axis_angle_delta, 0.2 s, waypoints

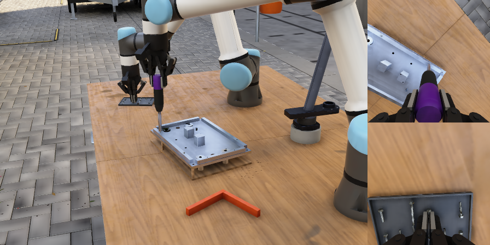R 518 -560 788, -3 1 -100, 92 -40 -3, 1. L 487 -77 1000, 0 0 -100, 71 -71 0, 31. Camera 708 1235 1393, -21 -90 -38, -97 24 -4

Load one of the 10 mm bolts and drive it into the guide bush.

right position: 0.0 0.0 -0.1; gripper: 0.0
left position: 0.0 0.0 -0.5; rotation: 0.21 -0.96 -0.20 0.1; gripper: 0.0
